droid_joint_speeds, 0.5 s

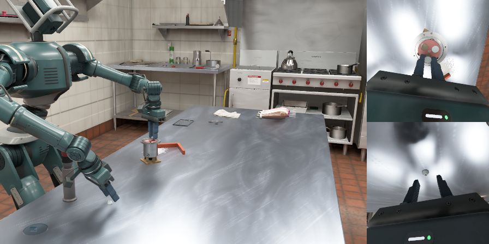R joints 78 57 -111 82 -64 36 -54, 516 -290 30, 24 43 -87, -87 49 0, 44. L joints 64 34 -71 94 -111 95 -61, 480 148 116, 0 -1 -100, -89 46 0, 17. Torso joints 399. Base. Camera 1097 -1270 553, -31 92 -24, 95 32 1

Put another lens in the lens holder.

[0.00, 0.00, 0.00, 0.00, 0.00, 0.00, 0.00, 0.60, -0.02, -0.01, -0.02, -0.02, -0.02, -0.03, -0.01, 0.89, 0.000, 0.000, 0.000, 0.000]
